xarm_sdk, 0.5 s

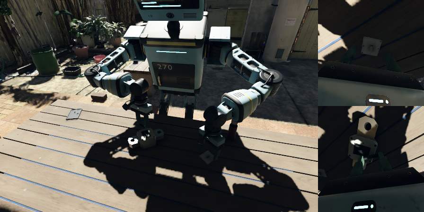R 453 -86 103, 9 2 -100, -37 -93 -5, 43. L 506 262 44, -1 0 -100, -66 -75 1, 77. Base. Camera 1108 221 690, -79 -26 -55, -28 96 -4
right.set_servo_cartesian([453.0, -86.2, 103.1, -177.1, -4.5, -22.1])
right.set_gripper_position(336)
left.set_servo_cartesian([505.5, 261.8, 43.9, 179.5, 0.2, -41.5])
left.set_gripper_position(598)
base.move(0.0, 0.0, 0.0)

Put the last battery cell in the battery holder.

right.set_servo_cartesian([471.6, -53.9, 90.4, -176.4, -0.5, -49.3])
right.set_gripper_position(261)
left.set_servo_cartesian([505.4, 261.7, 43.9, 179.5, 0.2, -41.5])
base.move(0.0, -0.1, 0.0)
